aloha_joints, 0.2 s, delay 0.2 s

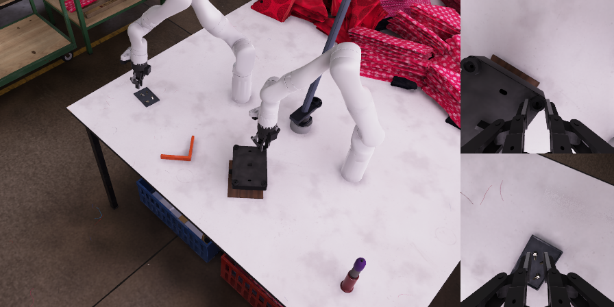R joints -28 39 29 105 -33 38 9, 398 -685 74, 10 -7 -99, -92 -38 -7, 19. L joints 32 28 -28 111 18 45 34, 295 17 129, 0 0 -100, -97 26 0, 24. Camera 1298 722 1573, -47 -42 -78, -69 72 3
[0.565, 0.491, -0.491, 1.941, 0.318, 0.787, 0.599, 0.28, -0.493, 0.682, 0.506, 1.824, -0.585, 0.657, 0.157, 0.23]

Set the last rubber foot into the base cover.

[0.567, 0.494, -0.489, 1.945, 0.321, 0.779, 0.596, 0.19, -0.495, 0.686, 0.506, 1.818, -0.584, 0.665, 0.156, 0.23]
